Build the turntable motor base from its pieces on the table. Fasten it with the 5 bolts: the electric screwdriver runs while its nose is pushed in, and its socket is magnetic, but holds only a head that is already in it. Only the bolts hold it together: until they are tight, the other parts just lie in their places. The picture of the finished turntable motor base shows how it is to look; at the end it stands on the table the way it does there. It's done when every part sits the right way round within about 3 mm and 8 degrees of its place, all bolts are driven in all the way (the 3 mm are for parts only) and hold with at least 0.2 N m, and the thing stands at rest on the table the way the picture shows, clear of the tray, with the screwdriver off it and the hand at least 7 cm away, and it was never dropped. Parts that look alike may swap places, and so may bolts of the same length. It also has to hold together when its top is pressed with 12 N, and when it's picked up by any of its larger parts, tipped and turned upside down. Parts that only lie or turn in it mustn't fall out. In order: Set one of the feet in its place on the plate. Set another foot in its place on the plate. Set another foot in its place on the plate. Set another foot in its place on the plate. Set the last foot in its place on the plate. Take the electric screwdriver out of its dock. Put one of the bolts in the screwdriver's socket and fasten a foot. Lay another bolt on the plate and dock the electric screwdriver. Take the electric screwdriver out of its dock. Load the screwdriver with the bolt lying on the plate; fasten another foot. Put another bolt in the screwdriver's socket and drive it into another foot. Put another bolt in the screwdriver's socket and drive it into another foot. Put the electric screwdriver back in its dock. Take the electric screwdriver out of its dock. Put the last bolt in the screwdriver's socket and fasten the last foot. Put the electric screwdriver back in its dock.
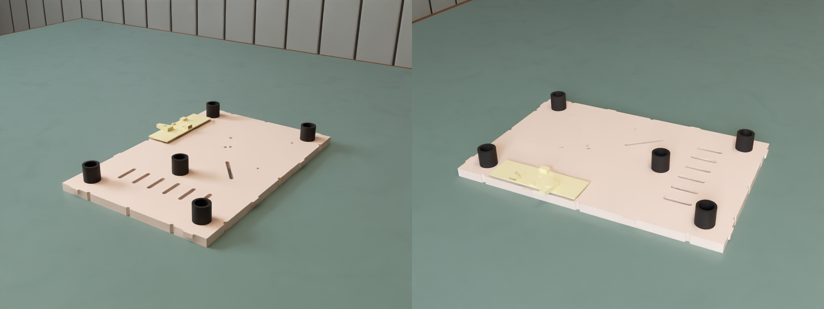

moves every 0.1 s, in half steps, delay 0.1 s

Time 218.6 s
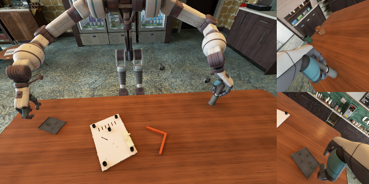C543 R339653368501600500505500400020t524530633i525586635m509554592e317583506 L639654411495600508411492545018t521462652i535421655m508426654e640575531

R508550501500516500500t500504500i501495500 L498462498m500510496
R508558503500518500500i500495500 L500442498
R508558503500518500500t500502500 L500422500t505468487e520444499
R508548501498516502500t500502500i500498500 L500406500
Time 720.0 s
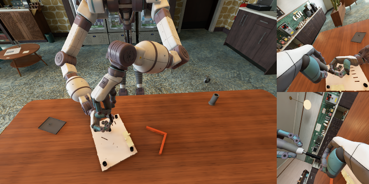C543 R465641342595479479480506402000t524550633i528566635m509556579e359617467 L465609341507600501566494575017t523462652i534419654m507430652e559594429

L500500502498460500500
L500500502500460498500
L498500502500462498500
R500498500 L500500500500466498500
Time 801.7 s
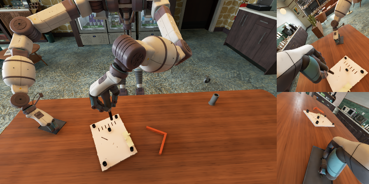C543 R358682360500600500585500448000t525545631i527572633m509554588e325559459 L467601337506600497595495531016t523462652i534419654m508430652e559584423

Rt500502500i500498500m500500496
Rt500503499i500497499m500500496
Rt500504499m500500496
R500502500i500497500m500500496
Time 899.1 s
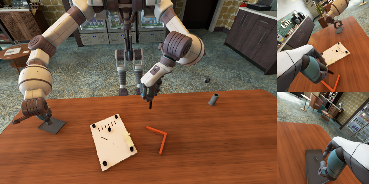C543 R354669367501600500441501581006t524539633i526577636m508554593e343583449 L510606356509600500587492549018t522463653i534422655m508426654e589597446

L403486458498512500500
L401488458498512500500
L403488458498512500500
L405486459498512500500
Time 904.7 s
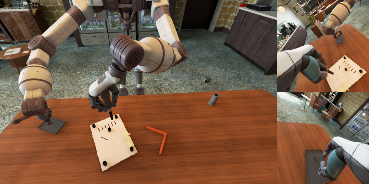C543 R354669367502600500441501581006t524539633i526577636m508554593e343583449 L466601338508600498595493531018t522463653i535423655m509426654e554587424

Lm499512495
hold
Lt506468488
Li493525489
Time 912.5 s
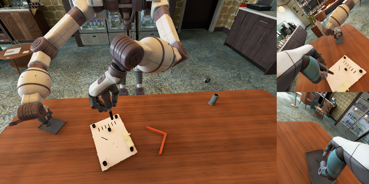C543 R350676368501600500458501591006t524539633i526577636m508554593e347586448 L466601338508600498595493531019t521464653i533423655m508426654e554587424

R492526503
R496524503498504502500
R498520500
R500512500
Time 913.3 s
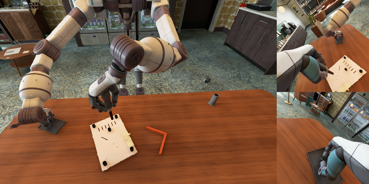C543 R349682368500600499462501592006t524539633i526577635m508554593e349589447 L466602338508600498595493531019t521464653i533423655m508426654e554587424

Ri500499500
hold
R500502500
R500504498 L500498500500500498500
hold
Ri500501501
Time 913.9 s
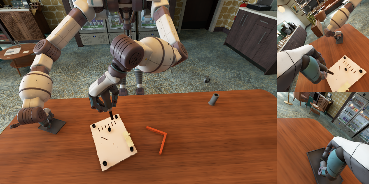C543 R349682368500600499462501593006t524539633i526576635m508554593e349589447 L466602338509600498595492531019t521464653i533423655m508426654e554587423

R500502500
Rt500501500i500500501
Rt500502499i500499500
Rt500504498i500497499m500500498
Rt500505498i500496499m500499496
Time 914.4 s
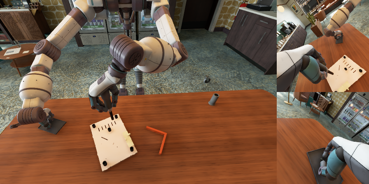C543 R349682368500600499462501593004t524541633i527575634m508554592e349589447 L466602338509600498595492531019t521464653i533423655m508426654e554587423

Rt501505498i501496498
Ri501497499m500500496
Rt500503500i500497500m500500496
Rt500502500i500498500m500500496
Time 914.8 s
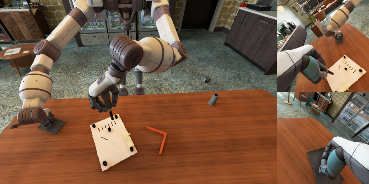C543 R349682368500600499462501592000t525546631i528571633m508554587e349589447 L466602338509600498595492531019t521464653i533423655m508426654e554587423

R500500500m500500496
Rt500502500i500498500m500500496
R500502500m500500496
Rt500502500i500498500m500501497
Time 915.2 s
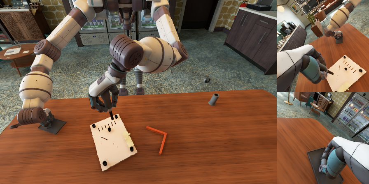C543 R349682368500600499462501592000t525548631i528569633m508554582e350589447 L466602338509600498595492531019t521464653i533423655m508426654e554587423

Rt500503500i500498500m500501498
Rm500501498
Ri500497499m500501498
Rt500503499 Li497526489
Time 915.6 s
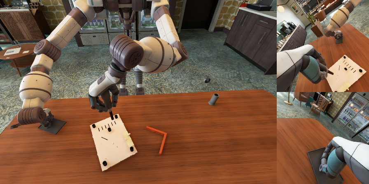C543 R349682368500600499462501592000t525549632i528568634m508555579e350589447 L466602338509600498595492531019t521464653i533423655m508426654e554587423

hold
hold
Lt506468489
hold
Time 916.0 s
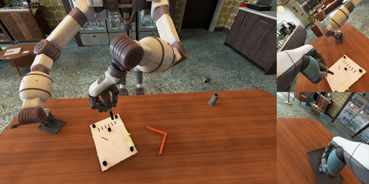C543 R349682368500600499462501592000t525549632i528568634m508556578e350589447 L466602338509600498595492531018t520464653i535424654m508426654e554587423

hold
hold
Re552596535
hold
Ri500496499
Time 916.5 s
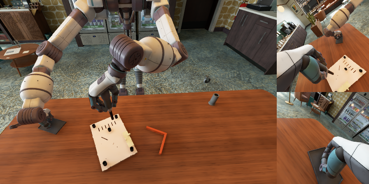C543 R350682366501600499461501592000t524550631i528568634m508556578e351591447 L466602338509600498595492531018t520464653i535424654m508426654e554587423

Rt500500501i500498500m500500501 Lt507467489
Rt500500501i500499500m500499503
R500504502500500500500m500499504
Rm500499504 Lt507467488
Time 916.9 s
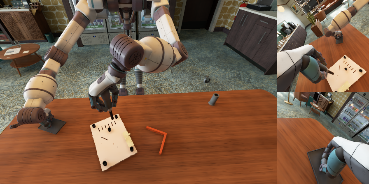C543 R349682368500600499462501592000t524549632i528567634m508555580e356601451 L466601338509600498595492531018t520464653i535424654m508426654e554587423

Rt500502500i500498500 L500498500
hold
Rm500500501
Lt508467488
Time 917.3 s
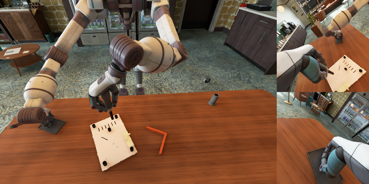C543 R349682368500600499462501592000t524549632i528567635m508554583e356601451 L466602338509600498595492531018t520464653i535424654m508426654e554587423

hold
R502500502
R502492502e490488497
R500486502t501503499
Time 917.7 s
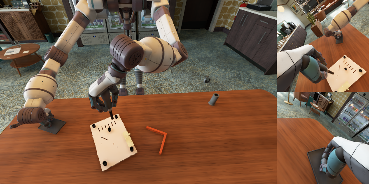C543 R349682368500600499462501592000t524550632i528567635m508554584e355600451 L466602338509600498595492531018t521464653i535424654m508426654e554587423

R498482500i501497499e485480496
R500490502i501497498
R500494500t501504498i501496498m500501499
Rm500501498 Lm500510496
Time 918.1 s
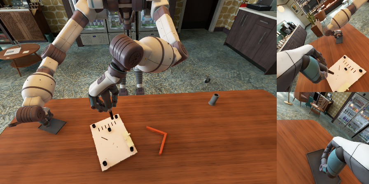C543 R349679368500600499462501592000t524550633i528567635m508555583e353598451 L466601338509600498595492531018t521464653i535424654m508426654e554586424

R500500500t501505498i501495498m500501497
Rm500500497
hold
Rm500500498
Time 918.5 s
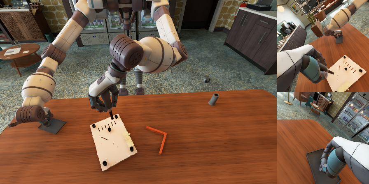C543 R349679368501600499462501593000t524550633i528567635m508555580e353598451 L466601338509600498595492531018t521464653i535424654m509426654e554586424

hold
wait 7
Lt508467488
hold
hold
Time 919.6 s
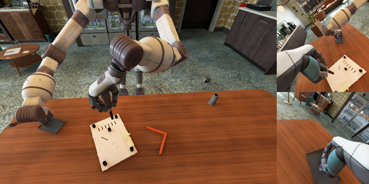C543 R349679368501600499462501593000t525550633i528567635m508555579e353598451 L466602338509600498595492531019t522464653i535424654m509426654e554586424

R500496500t501506497i500495497 Lm500509496
R500482498t501508496i501493496e483480494
R500462498i501492495e469460492
R500434498500496500500e452436491
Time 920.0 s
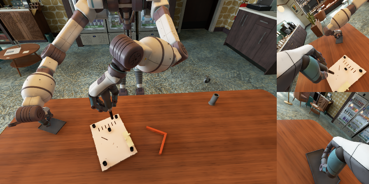C543 R349678368500600499462501592000t524550633i528567635m508555579e352596451 L466602338509600498595492531019t522464653i535424654m509426654e554587423

R502418500500490500500e449424493
R506434501502478498500
R514466500502468498500e476466501
R518490499502462498500
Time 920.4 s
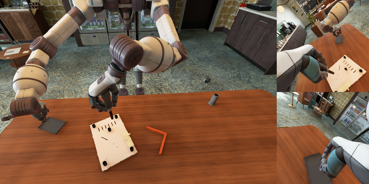C543 R350664368500600499452501588000t524550633i528567635m508555579e342583450 L466601338509600498595492531019t523464653i535424654m509426654e554587424

R518494495502460500500
R518494495502460500500
R518496497500462500500
R518496497500462498500 Lt506466488
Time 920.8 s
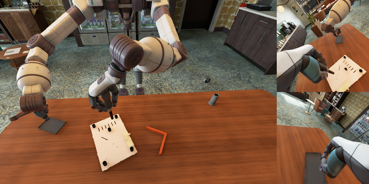C543 R353663367500600500432500574000t524550633i528567635m508555579e340581451 L466602338509600498595492531019t523464653i535424654m509426654e554587423

R518496497500460500500
R518496497500460500500
R518498497498460500500e483484509
R518498497498462498500
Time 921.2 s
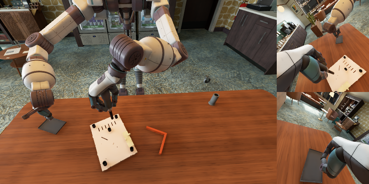C543 R357662366501600500413500549000t524550633i528567635m508555579e337579453 L466602338509600498595492531019t522464653i535424654m509426654e554587423

R520496497500460498500
R518496497500460500500
R518498497500460500500
R518498497500462500500
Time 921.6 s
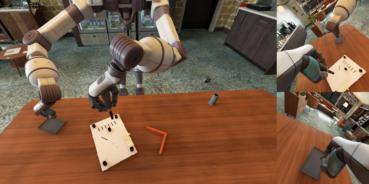C543 R361662365501600500404501527000t524550633i528567635m508555579e335577455 L466602338509600498595492531019t522464653i535424654m509426654e554587423

R518496497498462500500
R518496497498462498500e482480513
R518496497500460498500
R518496495500460500500
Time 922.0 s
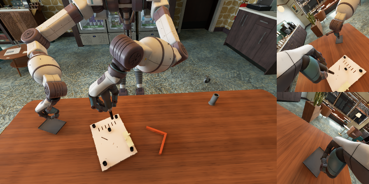C543 R365661364501600500400501496000t524550633i528566635m508555579e331573458 L466602338509600498595492531019t522464653i535424654m509426654e554587423

R518498497500460500500
R518498497500462498500
R516496498498462498500
R518496497498460498500i501493496
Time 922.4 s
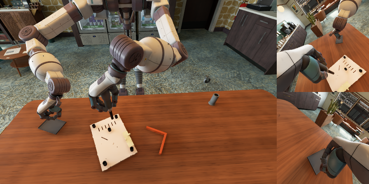C543 R368660364500600501404501472000t524550633i528566635m508555579e329571460 L466602338509600498595492531019t522464653i535424654m509426654e554587424

R518498499500460500500
R516496498500460500500e482480515 Lt507466487
R518496495500462498500
R518496495498460498500
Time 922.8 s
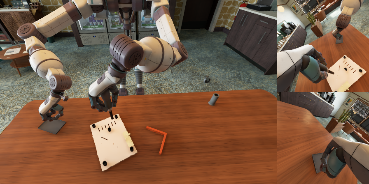C543 R372660363500600501416500446000t524550633i528566635m508555579e326569463 L466602338509600498595492531019t522464653i535424654m509426654e554587423

R520496495497460496500
R522496497497460494500
R524494497497462494500t502508495
R525494494495462491500
